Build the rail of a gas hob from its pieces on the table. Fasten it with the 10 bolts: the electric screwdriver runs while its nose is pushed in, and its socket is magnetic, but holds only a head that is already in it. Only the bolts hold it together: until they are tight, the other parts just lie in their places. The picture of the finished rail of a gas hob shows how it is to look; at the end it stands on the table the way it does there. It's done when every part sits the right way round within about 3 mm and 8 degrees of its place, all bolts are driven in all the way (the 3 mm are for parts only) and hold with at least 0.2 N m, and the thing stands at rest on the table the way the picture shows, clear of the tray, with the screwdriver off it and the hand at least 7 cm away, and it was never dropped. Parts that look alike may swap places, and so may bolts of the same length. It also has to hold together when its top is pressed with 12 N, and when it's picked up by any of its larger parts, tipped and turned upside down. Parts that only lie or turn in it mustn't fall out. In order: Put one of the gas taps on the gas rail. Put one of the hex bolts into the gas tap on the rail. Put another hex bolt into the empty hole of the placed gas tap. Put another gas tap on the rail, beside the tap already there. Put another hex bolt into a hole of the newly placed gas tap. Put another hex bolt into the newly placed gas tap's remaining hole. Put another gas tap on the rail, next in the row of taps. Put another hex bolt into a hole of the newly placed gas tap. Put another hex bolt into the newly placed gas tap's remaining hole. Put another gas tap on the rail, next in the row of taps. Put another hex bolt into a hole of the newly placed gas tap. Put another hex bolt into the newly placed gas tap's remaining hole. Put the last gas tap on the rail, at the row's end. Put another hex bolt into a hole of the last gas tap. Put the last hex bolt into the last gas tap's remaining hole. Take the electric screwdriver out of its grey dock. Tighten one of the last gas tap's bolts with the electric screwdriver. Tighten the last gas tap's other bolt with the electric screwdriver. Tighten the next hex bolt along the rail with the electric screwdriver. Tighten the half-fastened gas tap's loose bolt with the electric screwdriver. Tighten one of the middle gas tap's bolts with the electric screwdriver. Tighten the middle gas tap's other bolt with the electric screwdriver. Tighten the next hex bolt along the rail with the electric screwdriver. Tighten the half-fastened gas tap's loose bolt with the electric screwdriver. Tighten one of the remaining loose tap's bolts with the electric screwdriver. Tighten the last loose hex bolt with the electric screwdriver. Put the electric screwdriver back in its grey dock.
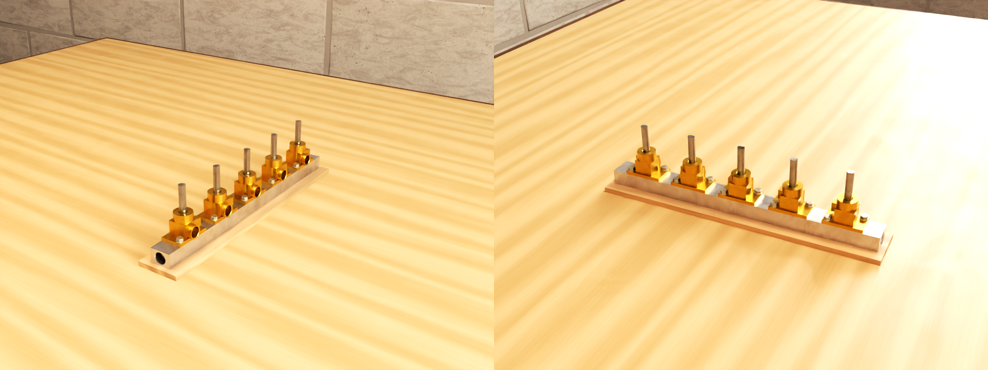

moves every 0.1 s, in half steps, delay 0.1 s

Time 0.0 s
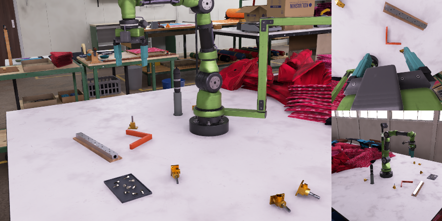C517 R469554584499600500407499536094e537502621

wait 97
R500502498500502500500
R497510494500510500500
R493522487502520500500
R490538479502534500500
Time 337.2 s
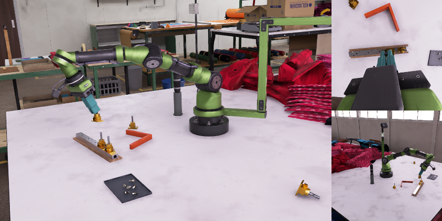C517 R430599581539589524564493423007e482554585

R483580512514506499500
R493564505504502500500e494526495
R500544502
R500524498
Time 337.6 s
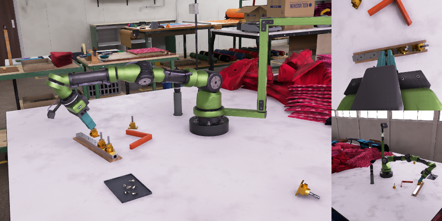C517 R427614583541586530560500420007e479562585

R500510498
hold
hold
hold
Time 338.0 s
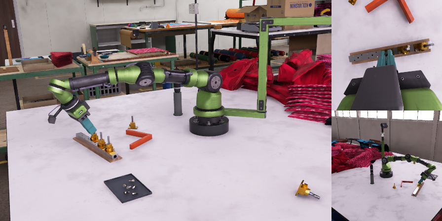C517 R427616583541586530560500420007e479563584

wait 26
R500502500
R500508502502500500500
R502512502
R500510500502500498500
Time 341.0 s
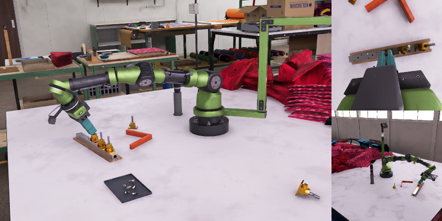C517 R427618583541586531560500420007e479563584

R500508498
R500508500
R502506500
hold
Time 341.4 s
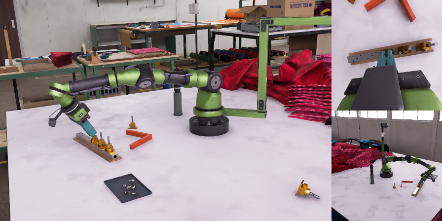C517 R427619583541586531560501420007e478564584

hold
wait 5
R502504498500500500514
hold
hold
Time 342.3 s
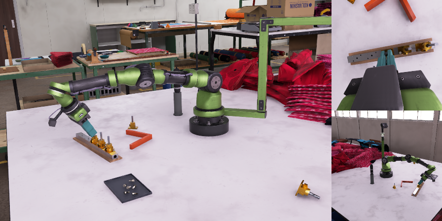C517 R427619583541586532560501420007e479564584

hold
R500502502
hold
R500498502
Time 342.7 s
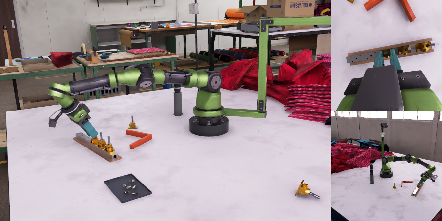C517 R427620583541586531560501420021e479564584

R500486500
R500472500500500500516
R500460500
R500454500
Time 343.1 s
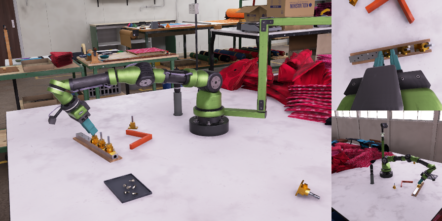C517 R427615583541586531560501420021e479562585

R500458498
R500470500
R500486500
R500496500
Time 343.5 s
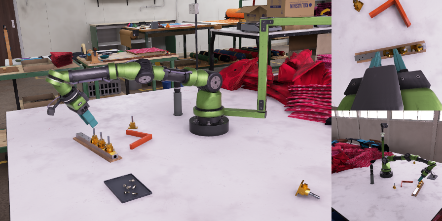C517 R427608583541586531560501420037e478560586

hold
hold
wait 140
R500492500
R500480500
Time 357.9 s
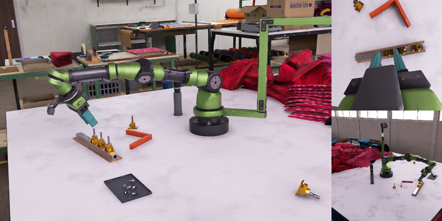C517 R427608583541586531560501420037e478560587

R501474488494488499500
R501476466486470499500
R504486440480450500500
R506498420474432499500
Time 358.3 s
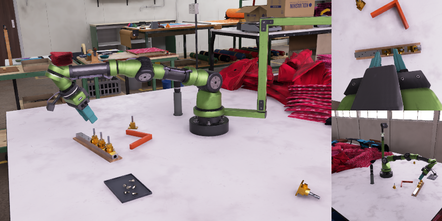C517 R427603578537587532571495430037e480557585

R509510410472422497485e531478467
R511514409472420497500
R513514407474418500500
R517516407476418500500
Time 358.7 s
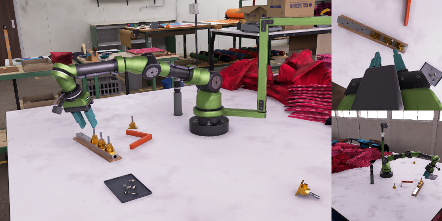C517 R429605560520593530597485481024e488553578

R521516406480418500500
R525514406482418500500
R529516406482416500500
R533520407484416502500
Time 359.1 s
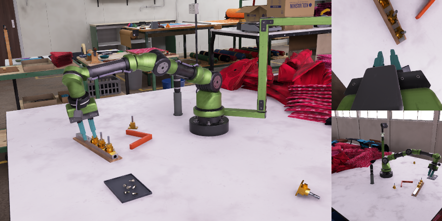C517 R434608539504597523589486543022e496549571

R537522407485416505500
R539524407487416505500
R543526408489416505500
R549528410491418507500
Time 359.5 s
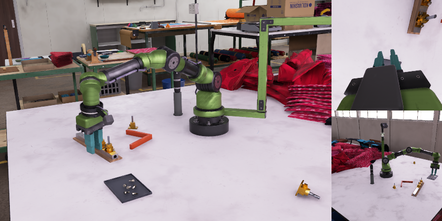C517 R442613519490599512546494589022e503547567

R555528409491418509500
R559528409493416509500
R563528414493418511500
R562526424495424512500
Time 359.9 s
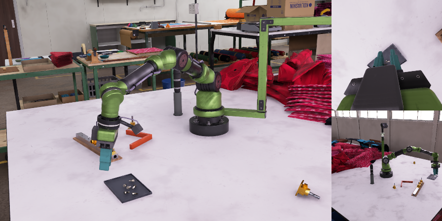C517 R454619500481598497486500599022e510546563

R552524439495438512500
R538528457497456510500
R525530474497474506500
R511528489
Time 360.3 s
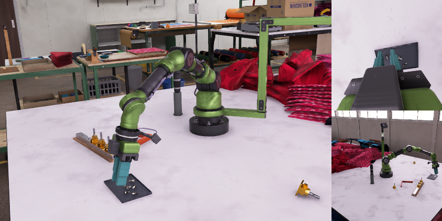C517 R465625488477596486447499585022e514546561

R500520500
R498510502
hold
R500500500
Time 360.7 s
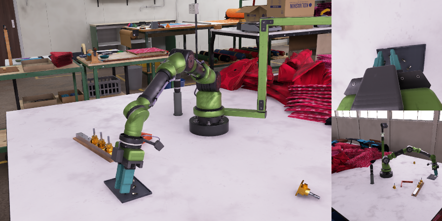C517 R465629487477596485445500584022e513547560

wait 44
R500502502500498500500
R497506506500496500500
R497510506500494500500
R498512504
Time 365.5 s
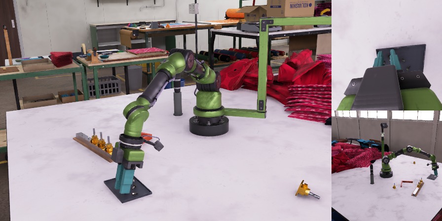C517 R465629488477596485444500583022e513547561

R500512502500498500500
R500510502
hold
R500502500
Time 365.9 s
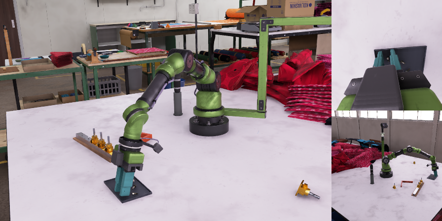C517 R465632489477596484443500582022e513547561

R500502500500500500478
hold
hold
hold
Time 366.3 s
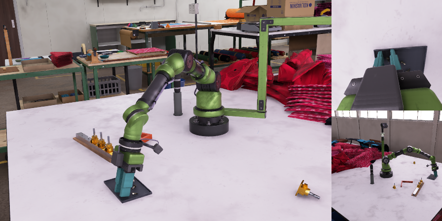C517 R465632489477596484443500582011e512547561

hold
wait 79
R500498500
R500490500
R500478502
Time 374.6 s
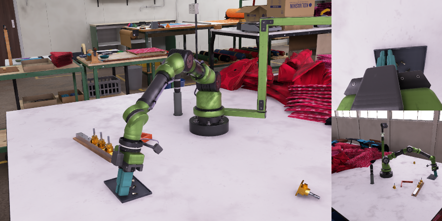C517 R465631489477596484443500582008e513547561

R500470518502488498500
R500466538506472497500
R504474567509454495500
R510486587511440495500
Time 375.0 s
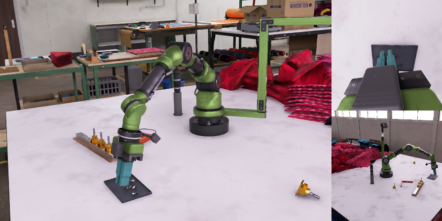C517 R465625497482597484428498569008e511538568

R515494598509432495500
R518498600507428493500
R522500601505426492500
R526502601501424494500
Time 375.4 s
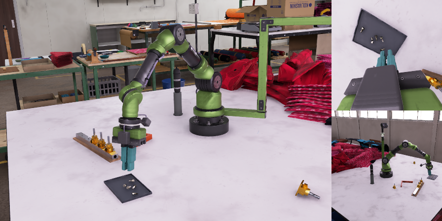C517 R469624518494598483403499524008e505526584

R531504599496424496500
R531506599494424495500
R533510594492428495500
R532512585490432495500
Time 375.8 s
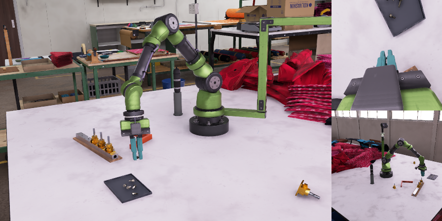C517 R475626539508598479405501470008e500519602

R528512569490444497500
R521512552492458499500e492496537
R515516532494472499500
R506522517498486500500e494506499
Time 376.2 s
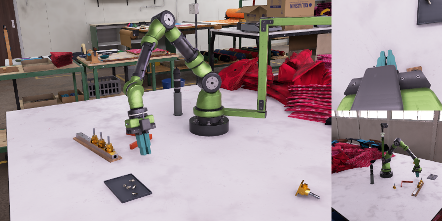C517 R480628550516596477420499441008e498518611

R501524506
R502522502e495506487
R500514502500500500500
hold
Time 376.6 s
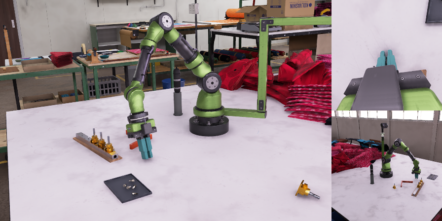C517 R480633551516596478421499439008e497519609

hold
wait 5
R500500500500500500516
hold
hold
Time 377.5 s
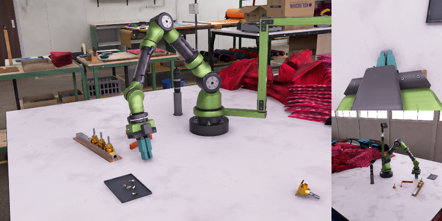C517 R480633551516596478421499439018e497519609

hold
R500502500502500502500
R498502504506500505500
R493500507513500509500
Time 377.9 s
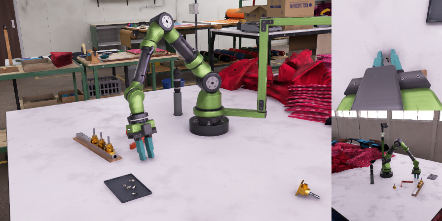C517 R480633551515597479421499439024e497519608

R489500515523500516500
R488500517530500521500
R488500517538500528500
R491496513543500532500
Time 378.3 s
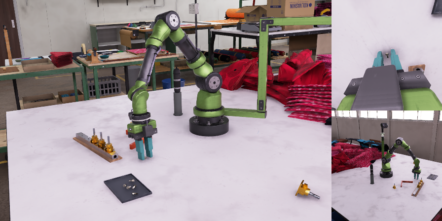C517 R478633555500600500421500439024e505517598

R493494507545500534500
R496494504545500534500
R498494500545500534500
R500494500545500534500
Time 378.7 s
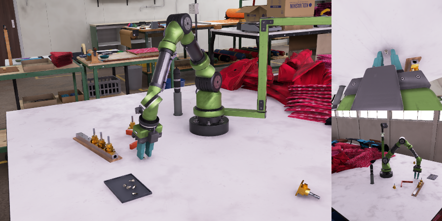C517 R477632556476592532421500439024e515521582

R500494500545500534500
R502494498543498534500
R502494498543498532500
R504496500543500532500
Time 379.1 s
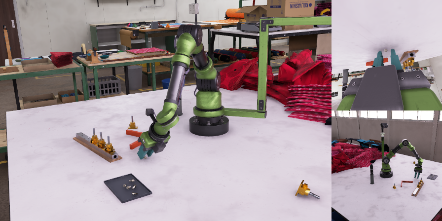C517 R477630555455569557421500438024e524531567

R504496500538500528500
R504496500530500523500
R504498500521500516500
R502500500513500509500
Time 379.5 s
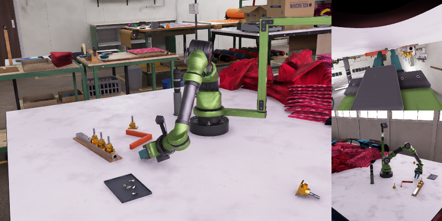C517 R478630555445545571421500439024e531542558

hold
R500500500
hold
hold
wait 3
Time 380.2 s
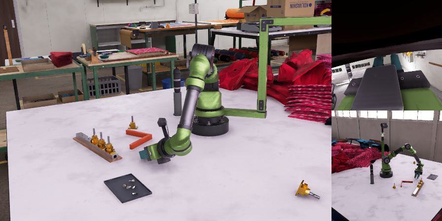C517 R478629555445543572421500439024e531544557

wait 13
R500502500500502500500
R498504502500506500500
R498506502500508500500
R498506500500508500500
R498504500500506500500
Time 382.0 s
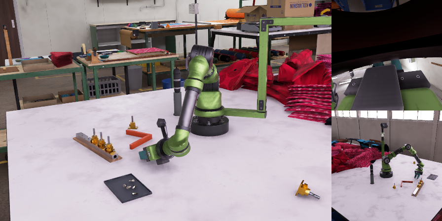C517 R478630555448543574418500442024e530546556

hold
hold
R500500500500500500476
hold
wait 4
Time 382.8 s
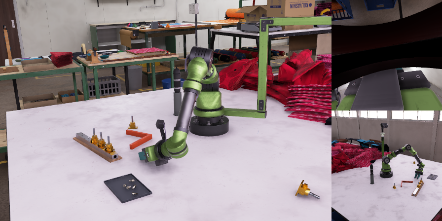C517 R477631555449543575417500444024e530546556

hold
hold
hold
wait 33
R500494500
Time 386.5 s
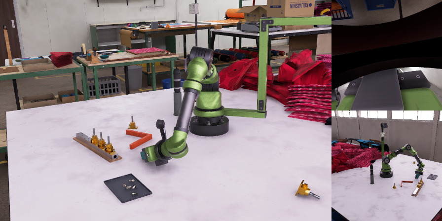C517 R477631555449543575417500444008e530546556

R500484500
R498468500
R496450502500500498500
R488434503497502492500
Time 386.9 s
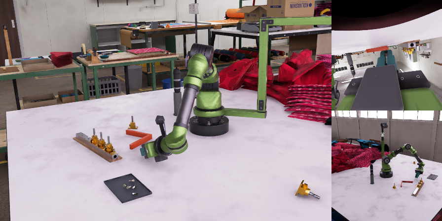C517 R477624555449543575417501444008e531541558

R475424508492506481500
R456424514487508469500
R440438518480508458500
R430452521475508451500
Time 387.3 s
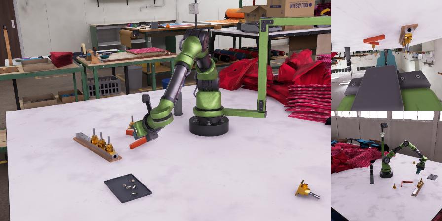C517 R469609558464560572416514447008e524529569

R423464525471506451500
R423472531466504455500
R422480537462502458500
R422488541457500462500
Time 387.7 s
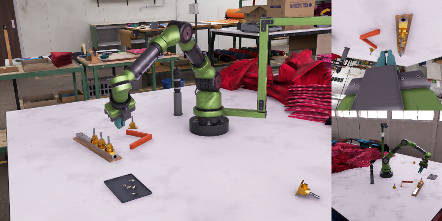C517 R452603565491583555422529445008e509525581

R422496543453498465500
R425504547451496471500
R429510549450496477500
R433516552452496481500
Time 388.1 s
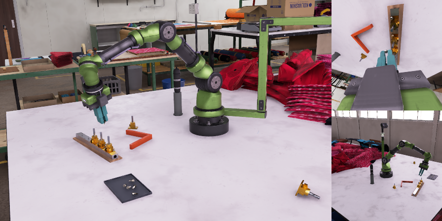C517 R436603575511597523429524434008e496525596

R436524556451496487500
R443532553454496494500
R454540542466496497500
R469548529478498498500
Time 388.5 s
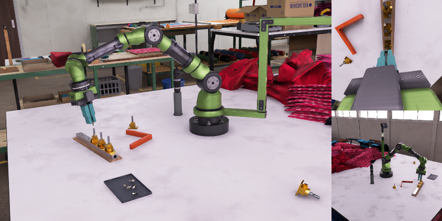C517 R424610585518598493432507427008e485530609

R484556517488500499500e479524508
R493554507494500501500
R498540502
R498524502
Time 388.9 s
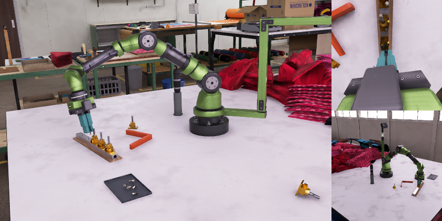C517 R422620588518597487433503426008e481535611

hold
hold
hold
hold
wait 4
